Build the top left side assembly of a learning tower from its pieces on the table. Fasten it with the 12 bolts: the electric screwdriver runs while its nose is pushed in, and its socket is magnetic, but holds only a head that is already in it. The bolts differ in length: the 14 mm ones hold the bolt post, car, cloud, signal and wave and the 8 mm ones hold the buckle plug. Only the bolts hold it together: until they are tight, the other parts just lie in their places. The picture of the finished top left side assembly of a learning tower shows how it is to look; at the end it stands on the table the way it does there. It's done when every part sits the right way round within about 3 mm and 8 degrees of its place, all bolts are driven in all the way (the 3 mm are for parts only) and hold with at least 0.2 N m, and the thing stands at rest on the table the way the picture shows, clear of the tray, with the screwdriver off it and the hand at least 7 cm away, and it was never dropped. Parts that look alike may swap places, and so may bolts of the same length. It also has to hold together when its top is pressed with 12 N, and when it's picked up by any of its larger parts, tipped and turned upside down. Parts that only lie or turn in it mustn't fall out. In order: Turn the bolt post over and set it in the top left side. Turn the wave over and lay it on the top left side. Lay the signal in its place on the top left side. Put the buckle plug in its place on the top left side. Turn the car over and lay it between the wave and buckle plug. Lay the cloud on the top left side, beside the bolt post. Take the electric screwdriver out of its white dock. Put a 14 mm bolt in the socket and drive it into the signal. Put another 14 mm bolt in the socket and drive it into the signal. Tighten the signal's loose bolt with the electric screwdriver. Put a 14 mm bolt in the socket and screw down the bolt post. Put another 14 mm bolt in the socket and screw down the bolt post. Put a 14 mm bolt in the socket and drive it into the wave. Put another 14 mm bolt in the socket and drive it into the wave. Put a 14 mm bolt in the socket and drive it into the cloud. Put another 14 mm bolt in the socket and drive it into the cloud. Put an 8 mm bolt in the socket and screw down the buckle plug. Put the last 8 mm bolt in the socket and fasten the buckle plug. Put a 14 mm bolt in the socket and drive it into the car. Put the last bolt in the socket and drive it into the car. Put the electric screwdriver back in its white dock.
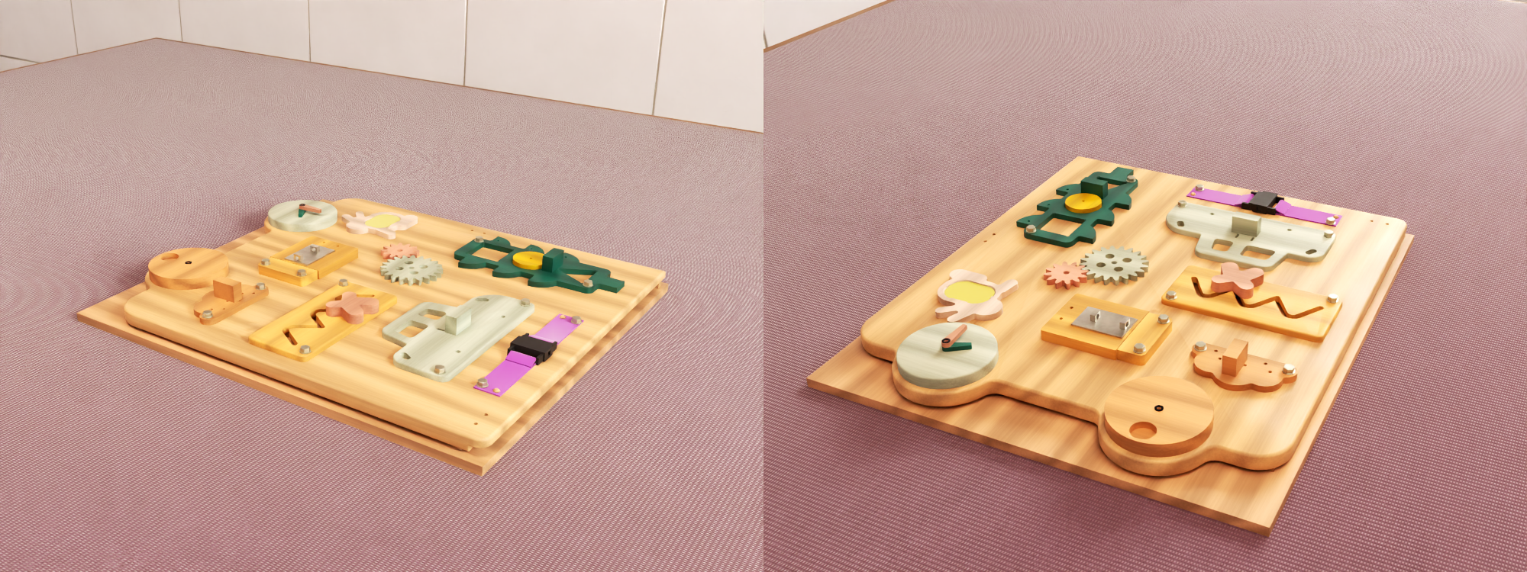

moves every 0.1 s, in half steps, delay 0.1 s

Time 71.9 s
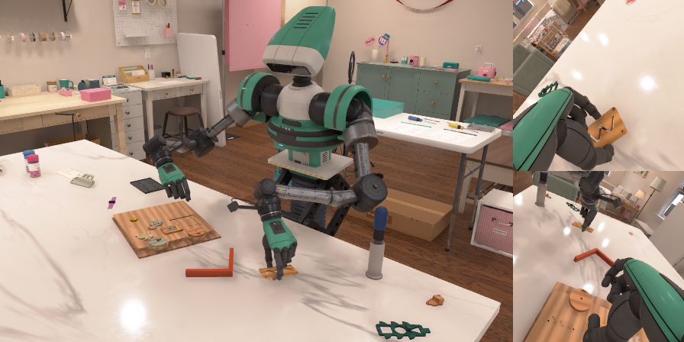C520 R445650592533594489541475412027t516518606i516577607m506543574r490540566l479539559e443630692 L515667517501600498459502591027t515482624i515425626m506455565r490457557l478459552e585632568

R537440515460512460500t501509499i501491498m500500497r500500497l500500497 L490456525511504522500
R537442515460512460500t501512497i502488496m500500497r500500497 L485464537515506530500t501492500
R538442513462514459500t501510497m500500497r500500497l501500497 L480472546519508538500
R539444512463514461500t501506499i501495500m500500497r500500497l501501497e563542532 L478476551520510541500
R539452507464512464500t500492503i499507504m500500504r500500502l500500503 L477476554520510544500
